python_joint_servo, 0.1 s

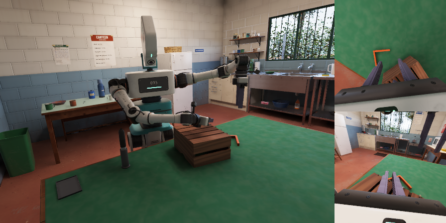R joints 61 -10 -69 51 -57 65 -79, 379 287 175, -47 84 -29, 88 48 -3, 14. L joints 112 67 -96 86 99 -104 -98, 460 437 270, 1 -3 -100, 89 -46 2, 58. Torso joints 333. Base. Camera 1371 -314 555, -92 30 -26, 32 95 -5
right.servo_j([1.069, -0.176, -1.204, 0.896, -0.988, 1.133, -1.387])
right.gripper.move(0.014)
left.servo_j([1.956, 1.174, -1.671, 1.495, 1.727, -1.821, -1.715])
left.gripper.move(0.058)
torso.move(0.333)
base.move(0.000, 0.000, 0.000)

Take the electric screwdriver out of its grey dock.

right.servo_j([1.136, -0.092, -1.256, 1.030, -0.990, 1.106, -1.065])
left.servo_j([1.937, 1.148, -1.632, 1.588, 1.788, -1.795, -1.511])
left.gripper.move(0.056)
